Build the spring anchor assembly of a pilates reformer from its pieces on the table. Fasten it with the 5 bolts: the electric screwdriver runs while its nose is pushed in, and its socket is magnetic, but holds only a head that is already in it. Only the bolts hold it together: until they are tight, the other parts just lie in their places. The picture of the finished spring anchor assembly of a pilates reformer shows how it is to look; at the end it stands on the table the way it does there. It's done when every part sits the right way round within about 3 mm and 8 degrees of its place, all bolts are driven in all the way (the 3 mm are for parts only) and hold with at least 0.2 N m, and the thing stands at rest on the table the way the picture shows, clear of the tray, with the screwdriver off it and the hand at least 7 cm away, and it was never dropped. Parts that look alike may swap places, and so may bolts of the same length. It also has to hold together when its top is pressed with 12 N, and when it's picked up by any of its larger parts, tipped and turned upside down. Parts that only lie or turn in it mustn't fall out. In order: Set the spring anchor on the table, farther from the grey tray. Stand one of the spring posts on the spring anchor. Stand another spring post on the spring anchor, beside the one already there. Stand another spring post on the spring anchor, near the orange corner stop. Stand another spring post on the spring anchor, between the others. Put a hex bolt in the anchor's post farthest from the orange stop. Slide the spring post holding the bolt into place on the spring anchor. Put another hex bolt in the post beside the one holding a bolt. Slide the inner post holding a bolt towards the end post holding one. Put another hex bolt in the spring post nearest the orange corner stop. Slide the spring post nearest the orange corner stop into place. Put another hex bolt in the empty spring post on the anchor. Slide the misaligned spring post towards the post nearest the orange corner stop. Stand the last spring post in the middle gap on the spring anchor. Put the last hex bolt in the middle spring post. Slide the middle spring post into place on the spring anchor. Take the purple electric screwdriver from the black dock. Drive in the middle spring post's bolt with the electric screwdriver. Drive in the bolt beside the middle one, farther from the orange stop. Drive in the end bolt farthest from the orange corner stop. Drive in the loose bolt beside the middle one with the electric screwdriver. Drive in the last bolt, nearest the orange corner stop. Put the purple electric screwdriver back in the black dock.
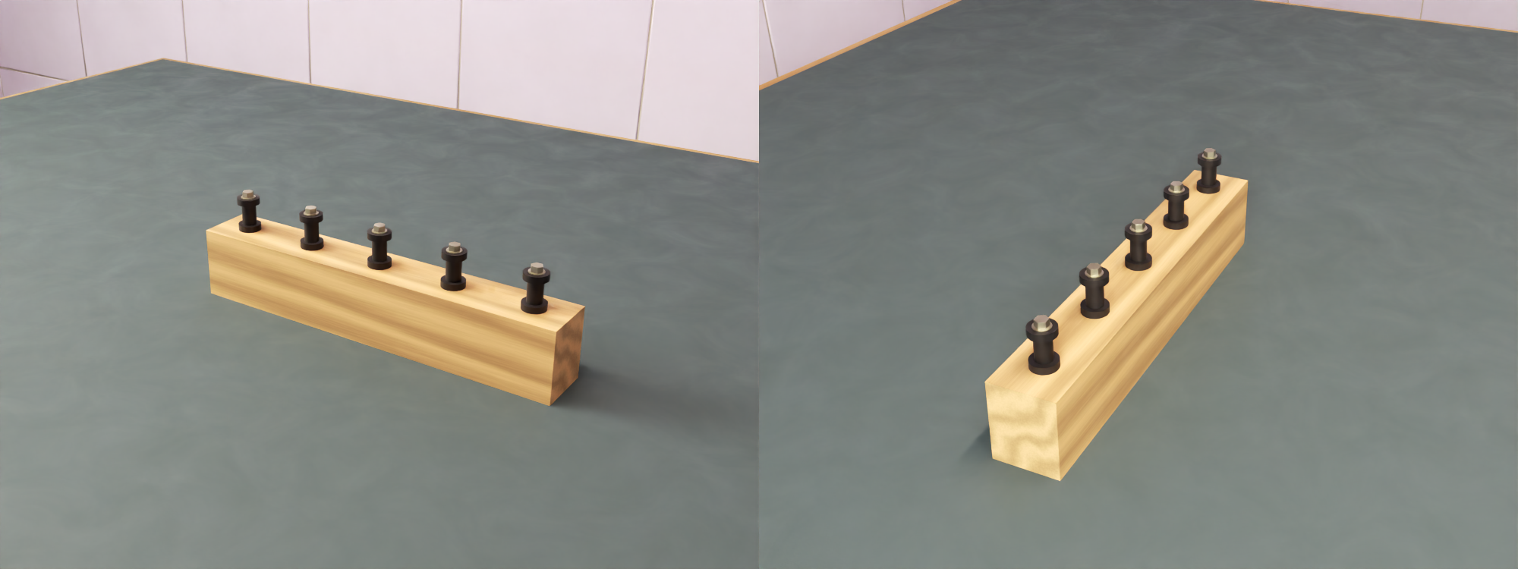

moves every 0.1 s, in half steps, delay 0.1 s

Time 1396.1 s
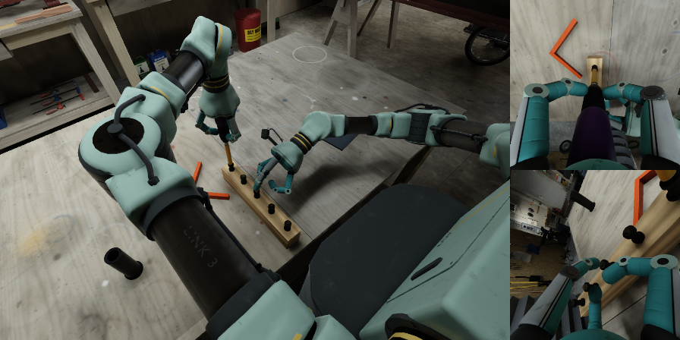C552 R494641345428537442529593523010t500500647i517510609m484510608e607618374 L473614369498600504538498592028t500521632i522493634m481488633e459557297

L500498498494500496500
L500502498494500496500i499501499
L500512496
L502524496
